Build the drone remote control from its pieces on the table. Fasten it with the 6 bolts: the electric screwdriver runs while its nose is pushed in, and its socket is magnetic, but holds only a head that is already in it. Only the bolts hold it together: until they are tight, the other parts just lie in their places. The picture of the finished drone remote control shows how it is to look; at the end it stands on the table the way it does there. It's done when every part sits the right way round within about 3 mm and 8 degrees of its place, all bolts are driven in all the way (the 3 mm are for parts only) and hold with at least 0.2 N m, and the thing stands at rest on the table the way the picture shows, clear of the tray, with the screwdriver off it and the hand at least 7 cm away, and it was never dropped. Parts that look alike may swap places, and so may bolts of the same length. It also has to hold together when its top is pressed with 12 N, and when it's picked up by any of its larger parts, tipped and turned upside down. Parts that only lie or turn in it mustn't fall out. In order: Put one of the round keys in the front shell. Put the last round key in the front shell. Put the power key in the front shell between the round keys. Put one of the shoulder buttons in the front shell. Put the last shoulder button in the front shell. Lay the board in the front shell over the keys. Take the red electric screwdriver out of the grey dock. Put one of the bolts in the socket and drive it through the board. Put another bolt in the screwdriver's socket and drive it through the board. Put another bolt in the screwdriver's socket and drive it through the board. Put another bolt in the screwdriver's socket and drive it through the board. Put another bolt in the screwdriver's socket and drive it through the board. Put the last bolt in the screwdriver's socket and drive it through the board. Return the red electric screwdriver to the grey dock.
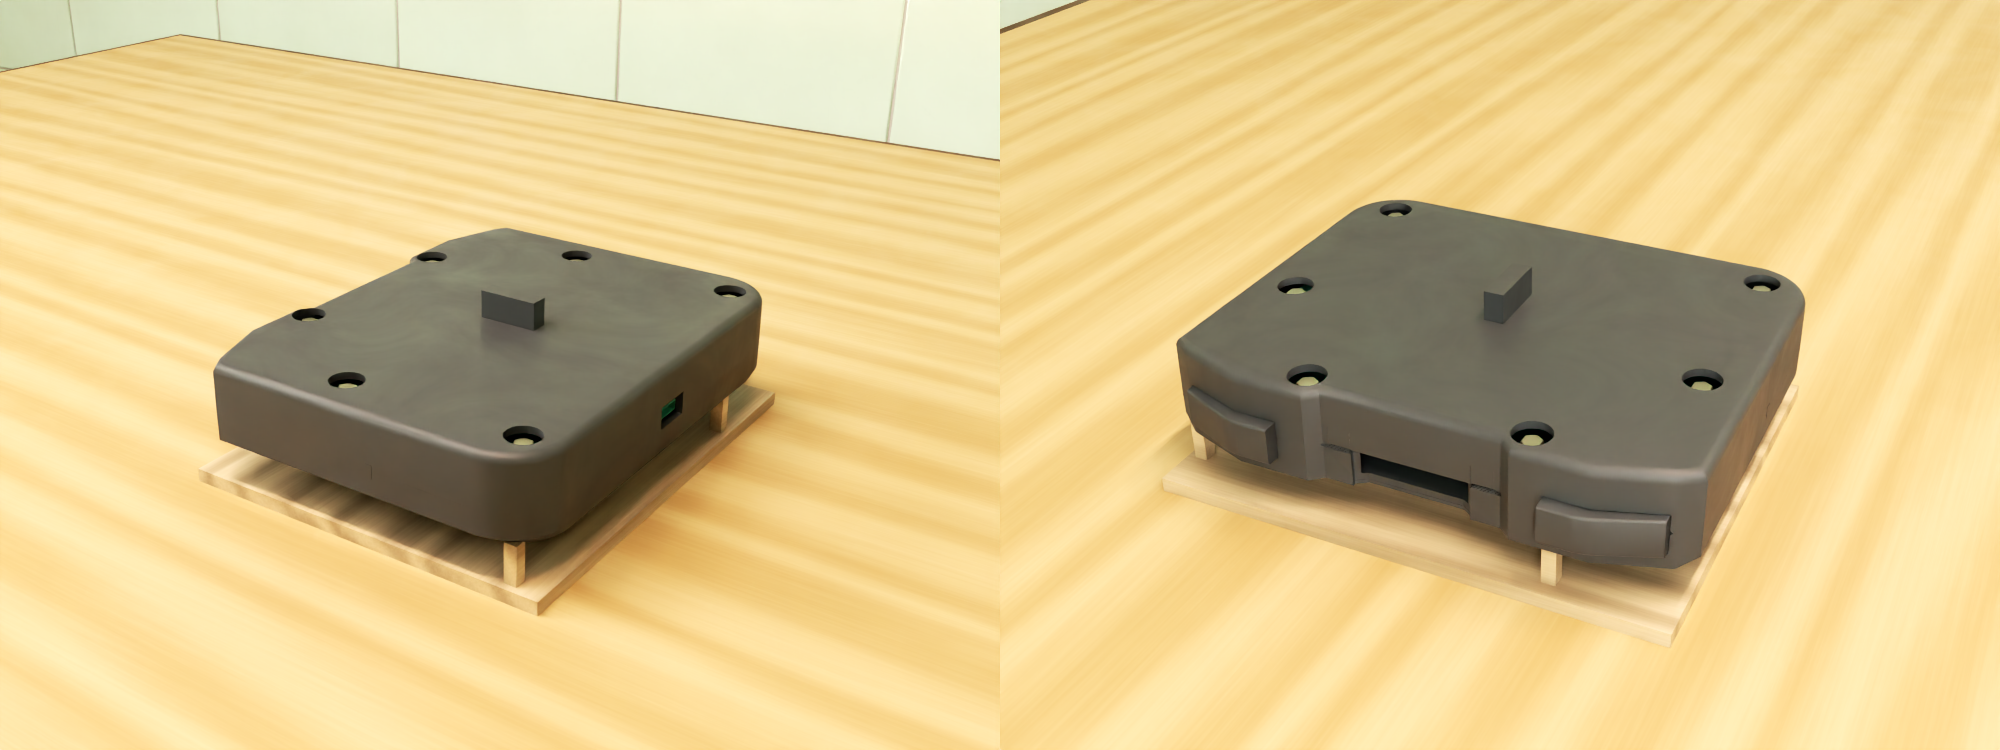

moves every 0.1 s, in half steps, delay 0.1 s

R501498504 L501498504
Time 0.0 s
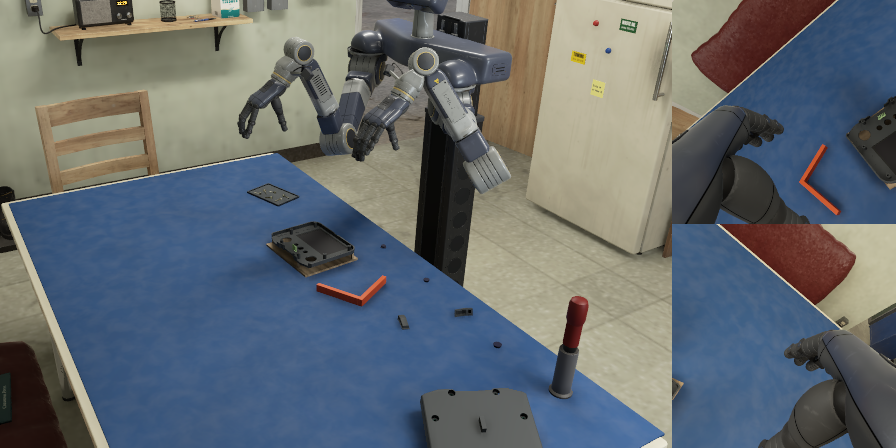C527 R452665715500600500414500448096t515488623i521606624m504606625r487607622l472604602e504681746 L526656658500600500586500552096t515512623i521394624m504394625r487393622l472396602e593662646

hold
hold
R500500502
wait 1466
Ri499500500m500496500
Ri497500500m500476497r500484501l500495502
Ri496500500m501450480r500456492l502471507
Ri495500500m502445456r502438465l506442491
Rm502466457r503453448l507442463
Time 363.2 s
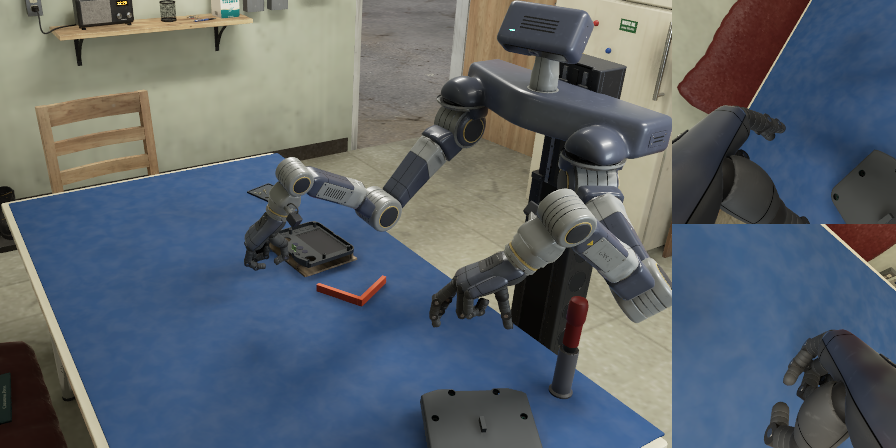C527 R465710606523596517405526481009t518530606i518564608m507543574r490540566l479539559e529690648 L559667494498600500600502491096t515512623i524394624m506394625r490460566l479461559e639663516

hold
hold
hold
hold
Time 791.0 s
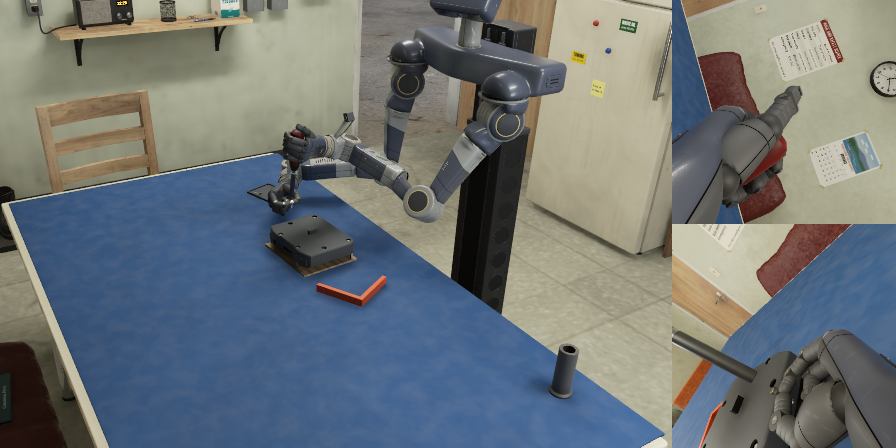C527 R471722713554508416416506446000t518540606i519552608m507545562r490543556l478542551e542718781 L462661702407463500502494600000t569407579i521454589m505465579r489471565l473461572e562702679

L502508502
hold
hold
hold
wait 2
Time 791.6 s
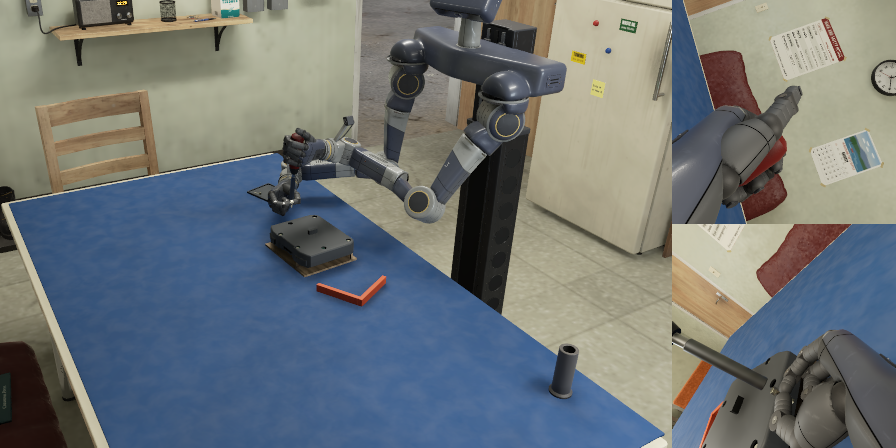C527 R471721713554508416416506446000t518540606i519552608m507545562r490543556l478542551e542718781 L462664702407463500503494600000t569407579i521454589m505465579r489471565l473461572e563703680

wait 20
Rt502520485
hold
hold
hold
hold
hold
hold
hold
hold
hold
hold
hold
hold
hold
hold
hold
hold
hold
hold
L504498497500496498500
L503498495501488496500
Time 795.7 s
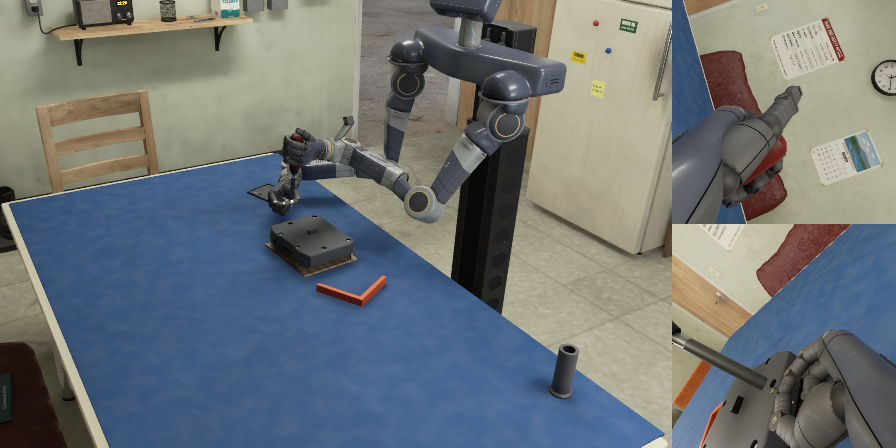C527 R471721713554508416416506446000t518540606i519552608m507545562r490543556l478542551e542718781 L462664702407463500503494600000t569407579i521454589m505465579r489471565l473461572e563703680

L503498495501482496500
L505500493503476493500
L504500491503472493500
L504500491502470491500
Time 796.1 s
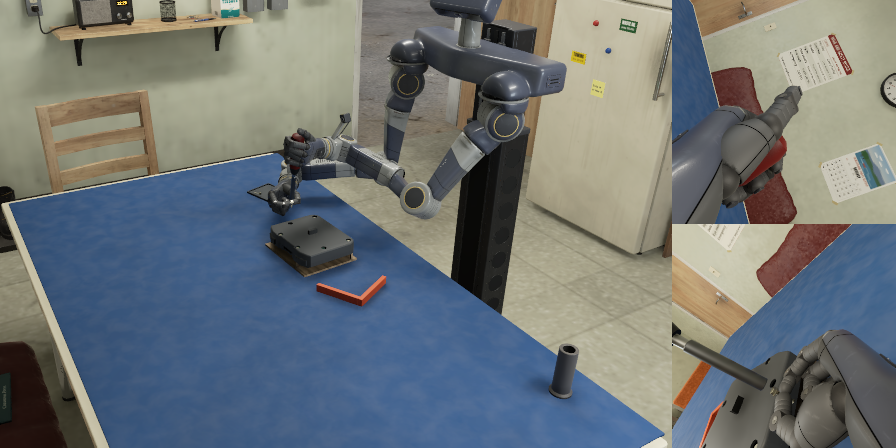C527 R471721713554508416416506446000t518540606i519552608m507545562r490543556l478542551e542718781 L462664701407466488490494599000t569407579i521454589m505465579r489471565l473461572e560701684

L504498491502470491500e467470533
L502498491502470491500m500499493
L502498491503472493500
L505498493503478493500
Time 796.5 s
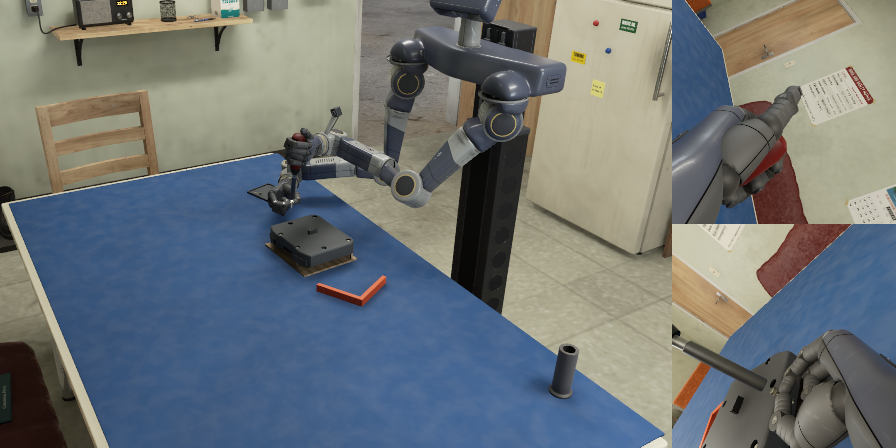C527 R471721713554508416416506446000t518540606i519552608m507545562r490543556l478542551e542718781 L462665698410471467467493594000t569407579i521454589m505465579r489471565l473461572e554695691

Ri505480483 L505500495503484495500
L504504497
L502506500
L502506502
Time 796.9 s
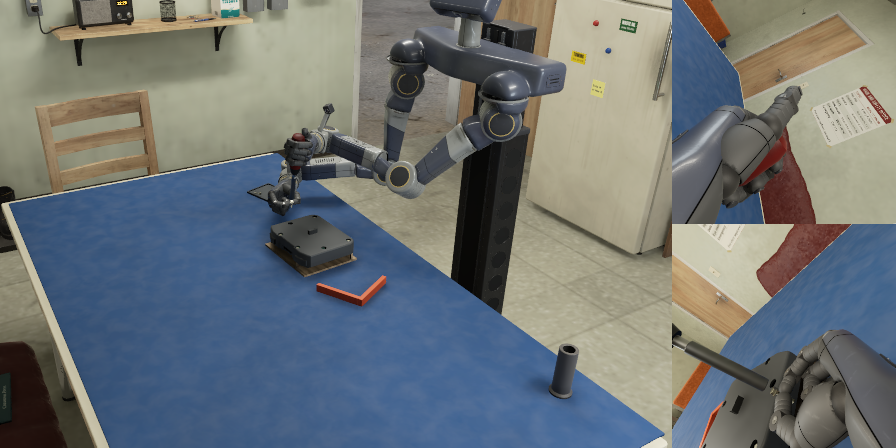C527 R471721713554508416416506446000t518540606i519552608m507545562r490543556l478542551e542718781 L463666697414474456456493589000t569407579i521454589m505465579r489471565l473461572e551692695

L503504504
L503502504
L504500501
L504500497
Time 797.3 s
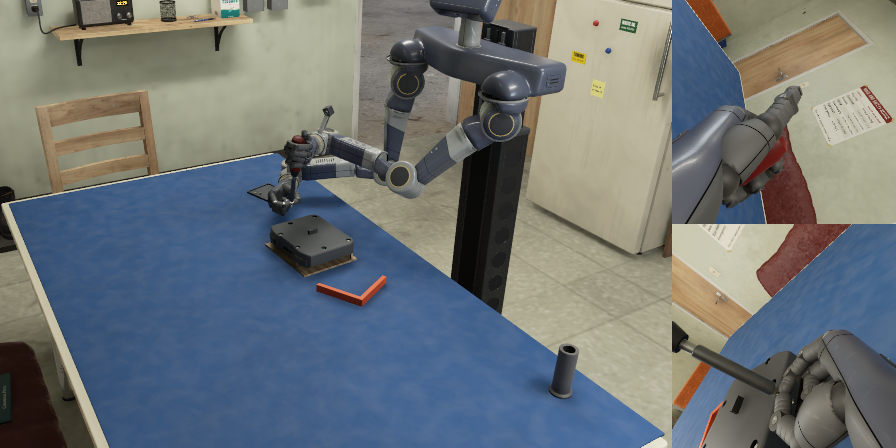C527 R471722713554508416416506446000t518540606i519552608m507545562r490543556l478542551e542718781 L463667697414474456456493590000t569407579i521454589m505465579r489471565l473461572e551692696

hold
L500500498
L500500500
L501498504
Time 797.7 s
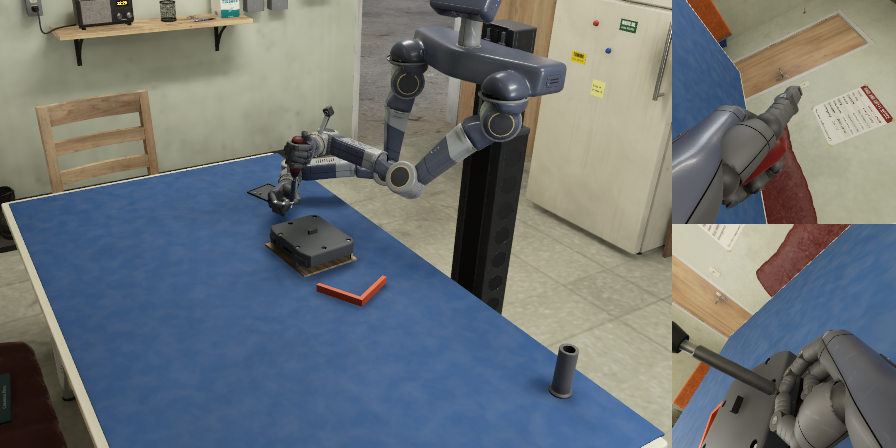C527 R471722713554508416416506446000t518540606i519552608m507545562r490543556l478542551e542718781 L462668697414474456456493590000t569407579i521454589m505465579r489471565l473461572e551692696

R504496499 L503498506
L507500503
L508502499
hold
